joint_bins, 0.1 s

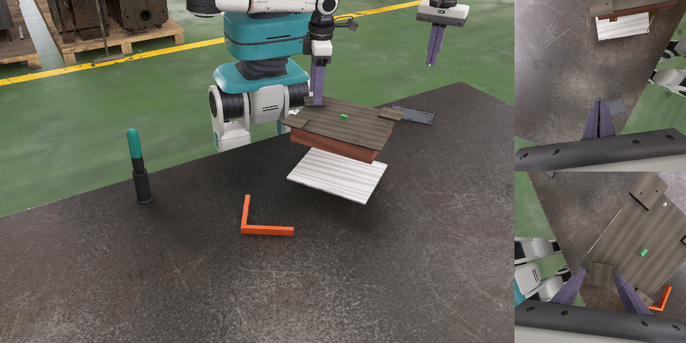R joints 96 12 -97 99 -85 84 17, 392 12 215, 0 -1 -100, 94 -34 0, 72. L joints 66 73 -53 110 -92 106 -15, 399 390 263, 0 1 -100, -76 -65 -1, 2. Torso joints 409. Base. Camera 1434 -548 802, -76 28 -59, 34 94 0

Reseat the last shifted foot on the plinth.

126 128 126 128 126 126 129 144 128 128 128 128 128 128 128 0 128 128 128 128
